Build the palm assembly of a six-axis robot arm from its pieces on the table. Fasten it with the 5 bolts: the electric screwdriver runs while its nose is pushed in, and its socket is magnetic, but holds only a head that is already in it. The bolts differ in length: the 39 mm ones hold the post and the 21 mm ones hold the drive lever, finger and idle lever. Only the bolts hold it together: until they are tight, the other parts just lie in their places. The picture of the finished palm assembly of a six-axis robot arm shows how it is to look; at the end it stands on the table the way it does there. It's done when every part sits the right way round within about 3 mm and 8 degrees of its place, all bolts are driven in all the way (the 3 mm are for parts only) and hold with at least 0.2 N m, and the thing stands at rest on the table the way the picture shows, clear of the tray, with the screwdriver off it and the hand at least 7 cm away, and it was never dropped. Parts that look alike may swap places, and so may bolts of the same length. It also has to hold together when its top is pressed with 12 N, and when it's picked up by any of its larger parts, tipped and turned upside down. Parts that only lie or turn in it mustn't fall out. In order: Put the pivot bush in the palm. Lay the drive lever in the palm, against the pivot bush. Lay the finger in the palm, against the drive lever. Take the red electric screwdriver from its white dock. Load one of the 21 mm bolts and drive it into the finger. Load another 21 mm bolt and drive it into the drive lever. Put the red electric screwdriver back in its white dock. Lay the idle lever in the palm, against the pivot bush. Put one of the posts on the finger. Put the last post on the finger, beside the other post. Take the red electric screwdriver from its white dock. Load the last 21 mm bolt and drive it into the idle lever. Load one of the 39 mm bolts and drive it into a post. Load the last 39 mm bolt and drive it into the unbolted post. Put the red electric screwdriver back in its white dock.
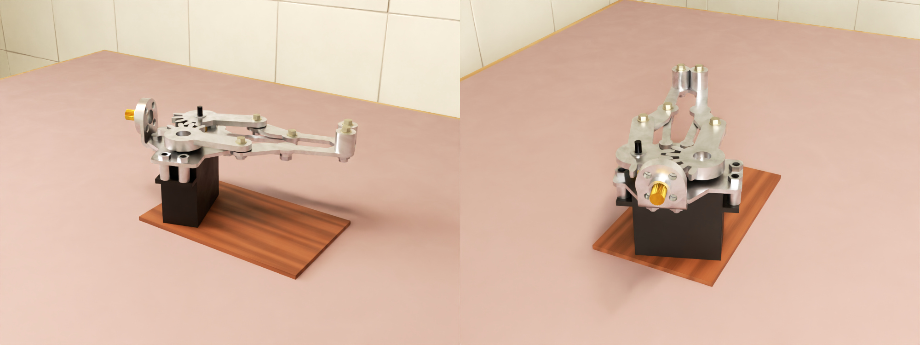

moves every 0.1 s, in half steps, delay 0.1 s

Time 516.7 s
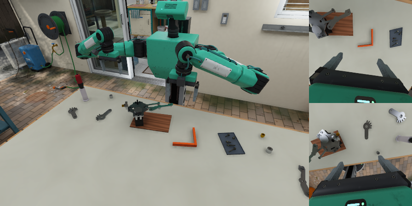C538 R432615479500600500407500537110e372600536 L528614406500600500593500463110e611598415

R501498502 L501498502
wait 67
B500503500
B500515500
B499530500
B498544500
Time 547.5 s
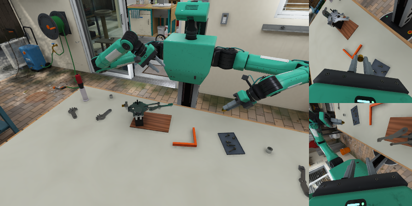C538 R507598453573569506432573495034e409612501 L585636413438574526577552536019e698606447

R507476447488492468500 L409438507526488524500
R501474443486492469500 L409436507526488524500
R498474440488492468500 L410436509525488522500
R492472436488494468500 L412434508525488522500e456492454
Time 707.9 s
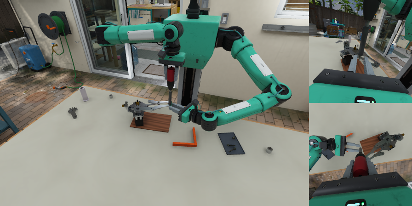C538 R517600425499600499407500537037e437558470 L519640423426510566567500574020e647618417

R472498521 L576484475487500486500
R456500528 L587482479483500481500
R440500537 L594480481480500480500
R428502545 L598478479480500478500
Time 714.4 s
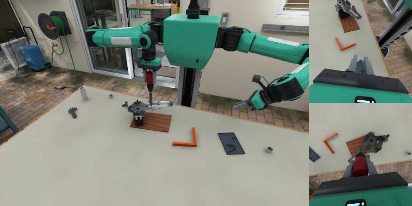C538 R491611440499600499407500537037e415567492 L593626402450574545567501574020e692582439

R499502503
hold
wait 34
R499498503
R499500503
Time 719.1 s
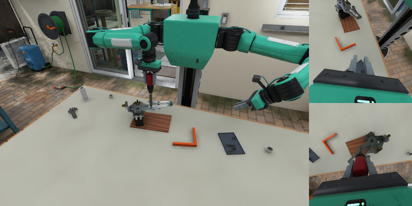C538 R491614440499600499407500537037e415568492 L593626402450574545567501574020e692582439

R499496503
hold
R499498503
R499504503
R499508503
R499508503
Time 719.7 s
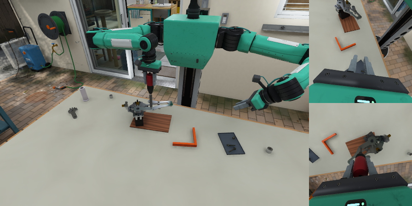C538 R491615439499600499407500537037e415569492 L593626402450574545567501574020e692582439

R499508503
R500508504
R500508504
R499510503
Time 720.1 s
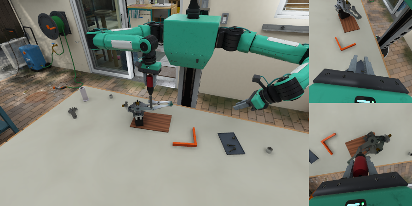C538 R491616440499600499407499537037e415570492 L593626402450574545567501574020e692582439

hold
hold
hold
hold
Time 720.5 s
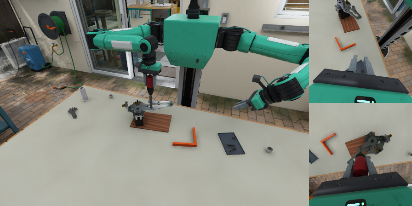C538 R491617440499600500407499537037e415570492 L593626402450574545567501574020e691582439

hold
hold
R499506503
R499508503
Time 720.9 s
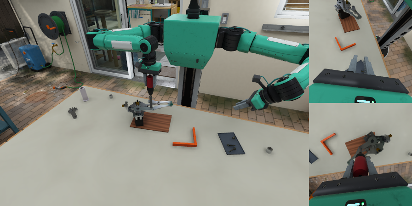C538 R491617440499600500407499537037e415570492 L593626402450574545567501574020e691582439

hold
hold
hold
R499506503
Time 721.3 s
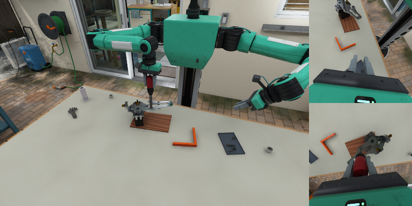C538 R491617440499600500407499537037e415570492 L593626402450574545567501574020e691582439

R499508503
hold
hold
R499506503
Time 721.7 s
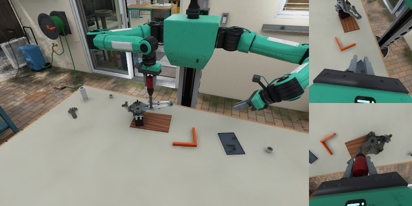C538 R491618440499600500407499537037e415571492 L593626402450574545567501574020e691582439

hold
R499508503
hold
hold
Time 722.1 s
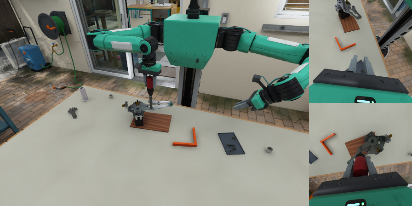C538 R491618440499600500407499537037e415571492 L593626402450574545567501574020e691582439

hold
R499506503
R499508503
hold
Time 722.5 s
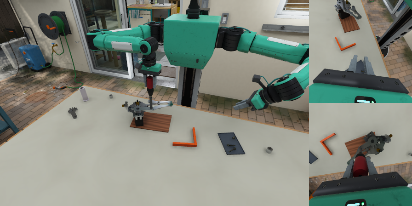C538 R491618440499600500407499537037e415571492 L593626402450574545567501574020e691582439

hold
hold
R499506503
hold
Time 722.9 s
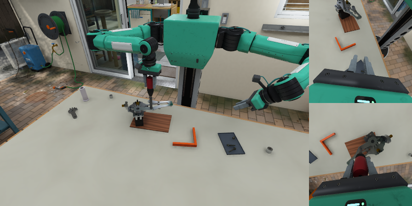C538 R491619440499600500407499537037e415571492 L593626402450574545567501574020e691582439

hold
hold
hold
hold
hold
R499508503
hold
hold
L499498503
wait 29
L499498503500500500540
R501506502 L495500504499498498540
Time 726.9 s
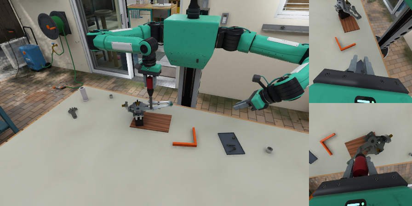C538 R491619440499600499407499537037e415571492 L593626402450574545567501574020e692582439

R501502502 L489502509498498496535
R501498502 L480504515499496494500
R499492503 L474506520500494489500
R499486503 L466510526499490487500
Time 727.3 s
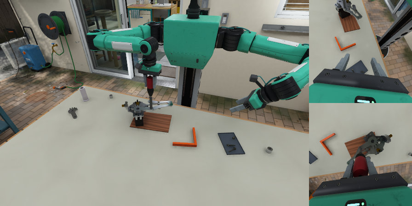C538 R491618439499600500407499537037e415571492 L591627404451575544566499575068e691582438

R500480504 L459512531498488486500
R496466506 L453514538497488484500
R492458508 L449516542496486482500
R479458511499502498500 L445518544496484480500
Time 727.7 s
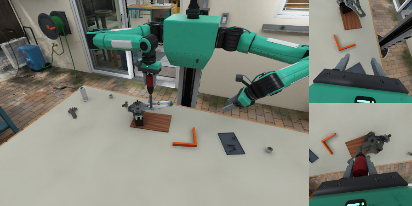C538 R491615440499600500407500537037e415569493 L583630410456581540559493580068e688583435

R465462520499504498500 L445518544496484480500
R445472533500506500500 L445518544496484482500e456500458
R429480542500508500500e461496571 L445518544496484482500
R417488550500510500500 L444518542495484483500e443502455
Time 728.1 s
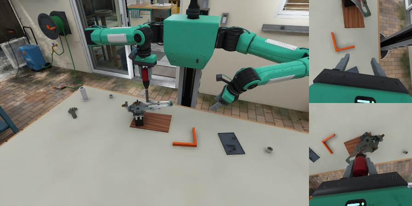C538 R483607443500600499408500540037e410567500 L572634418464587533548487587068e681584427

R410492553500510500500 L442518543495484483500
R406498554500510500500 L445520544495482483500
R406496550500510500500 L446516541493482484500
R409498551501510502500 L448516540493482484500
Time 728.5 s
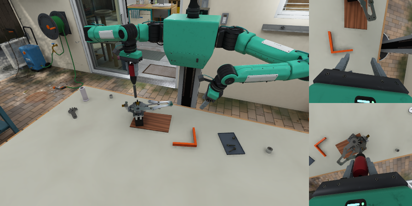C538 R464606454500600499411501546037e402568521 L560639427472593526535485592068e668584418

R409502551501512502500 L449516542493482484500
R409504551500512500500 L448516540493482484500e405500458
R411504550500510500500e496508596 L446518541494482485500
R411504550500510500500 L446518541492480486500e397502469
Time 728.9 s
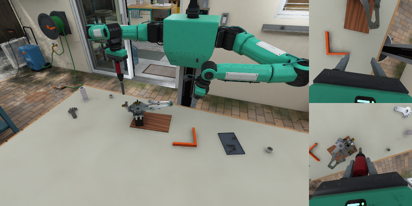C538 R445607464500600499415501553037e398571543 L548642436481597518521486597068e650585409

R412502549500510500500 L450518541492480486500
R412502549501510502500 L450516540492482486500
R411504550501510502500 L449520542492482486500
R411504550499512503500 L451516539490482487500
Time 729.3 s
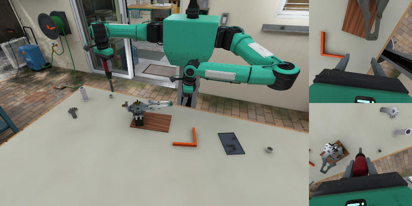C538 R425609475501600499419501559037e399573563 L536647444490599510506491599068e627586403

R411504552498512501500 L457514536491484489500
R413504551500510500500 L465510530492488491500
R413502551500510500500 L471508524495490493500
R412504549501510502500 L481506517496492495500
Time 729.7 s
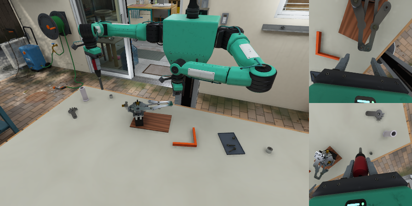C538 R405611485501600499425501566037e402575577 L526650452499600503493497600068e607587402

R412506549501512502500 L488504512497494497500
R413504551501512502500
R413504551500510500500 L501500502
R413504551500510500500
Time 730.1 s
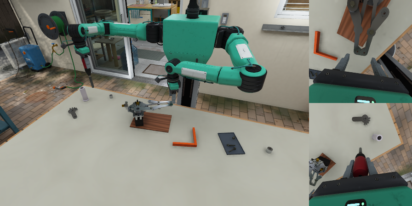C538 R386613496500600499430501572037e405575586 L523651454501600500489500599068e600588403

R412504549501510502500
R423508543501510502500e502506504
R436514534500508500500 Le496492500
R455522526 L503498501
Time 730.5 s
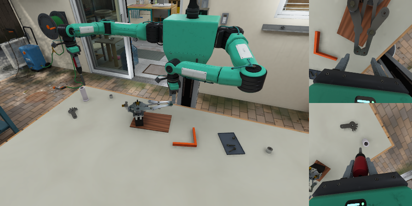C538 R367615506501600499436501576037e407575590 L523651454501600500489500599068e600588403

R472528517499504503500
R489540509
R497548503
R503554501
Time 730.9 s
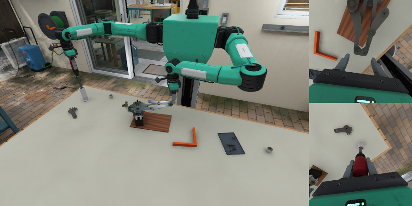C538 R359622510500600499438501578037e407575591 L523651454501600500489500599068e600587403

R503556501
R503558501
R503558501
R504554500
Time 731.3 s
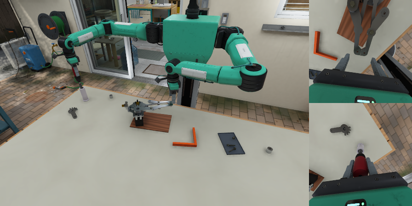C538 R359635510500600499438501578037e407575591 L523651454501600500489500599068e600587403

R504546500
R505532502
R503520503
R503510501
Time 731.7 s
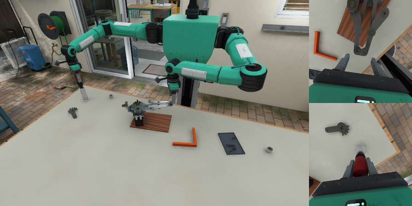C538 R359647510500600499438501578037e407575590 L523651454501600500489500599068e600587403

R503504501
hold
hold
hold
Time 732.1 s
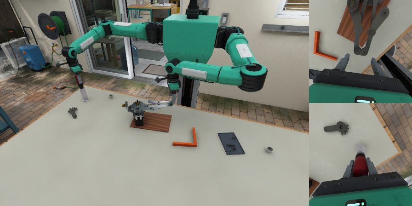C538 R360649510501600499438501578037e407575589 L523651454501600500489500599068e600587403

hold
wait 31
R501496502501500502519
R501498502
hold
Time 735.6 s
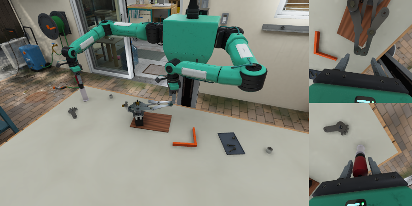C538 R359649510500600499438501578055e407575589 L523651454501600500489500599068e600587403

hold
hold
R503492501
R503482501
R503464501
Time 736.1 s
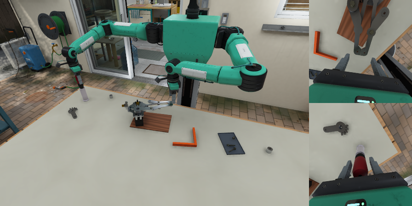C538 R359648510500600499438501578056e407575589 L523651454501600500489500599068e600587403

R503448501
R503432501
R504422498500504500500
R500424489500512500500
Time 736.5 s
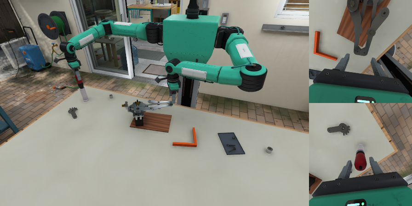C538 R359639510500600499438501578056e407575591 L523651454501600500489500599068e600587403

R497436477500524500486
R495456463502540499500
R494478450502556499500
R492506442500564500500
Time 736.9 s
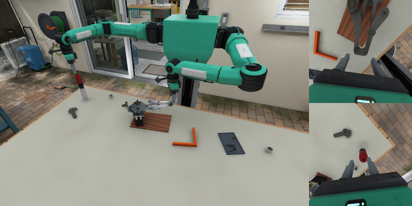C538 R358626506500600499453501588042e405575587 L523651454501600500489500599068e600587403

R493532440501566502500
R495554443501564502500
R496570447501560502500
R494580452501556502500
